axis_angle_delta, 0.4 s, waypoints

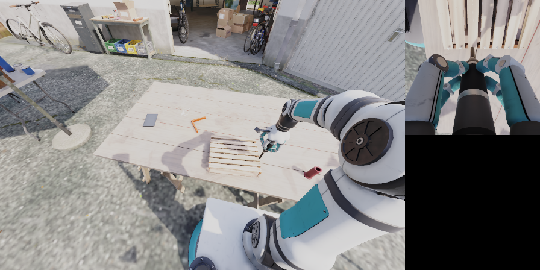R 488 -49 982, 1 2 -100, 68 -73 -1, 29, tips 0 -22 145, 22 -7 145, 14 18 145, -13 18 144, -21 -6 145. Base. Head 13 51. Camera 16 203 1578, 61 14 -78, 22 -97 0

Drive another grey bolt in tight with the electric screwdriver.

position: 0.2 0.0 0.0; rotation: 0.06 1.00 0.04 0.3; gripper: 1.4; thumb: 0.2 2.6 -1.7; index: -3.6 1.6 -3.0; middle: -2.3 -3.4 -3.3; ring: 2.4 -2.9 -3.0; little: 3.2 1.0 -2.5
